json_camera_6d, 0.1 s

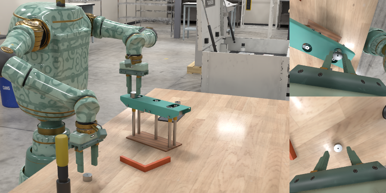R -187 225 1385, -1 96 26, -58 21 -79, 56. L -45 -22 1742, -1 96 27, -89 -13 44, 30. Base. Camera 635, 1 -97 -26
{"right": {"position": [-0.187, 0.225, 1.385], "rotation": [0.818, 0.157, -0.553, -0.575, 0.210, -0.791], "gripper": 0.056}, "left": {"position": [-0.045, -0.022, 1.742], "rotation": [-0.460, 0.235, -0.857, -0.888, -0.128, 0.441], "gripper": 0.030}, "base": [0.000, 0.000, 0.000]}

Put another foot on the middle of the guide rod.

{"right": {"position": [-0.187, 0.225, 1.385], "rotation": [0.818, 0.157, -0.553, -0.575, 0.210, -0.791], "gripper": 0.056}, "left": {"position": [-0.044, -0.020, 1.743], "rotation": [-0.459, 0.234, -0.857, -0.888, -0.127, 0.441], "gripper": 0.020}, "base": [0.000, 0.000, 0.000]}
